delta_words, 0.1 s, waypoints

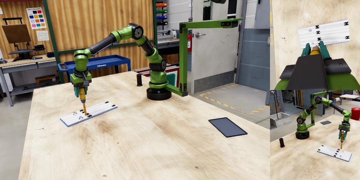R -317 320 926, -26 91 33, 77 -1 64, 34. Camera 473, -3 33 94, 100 8 0

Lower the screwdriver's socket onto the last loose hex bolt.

R right 2 away 2 tipaway 0 close 10
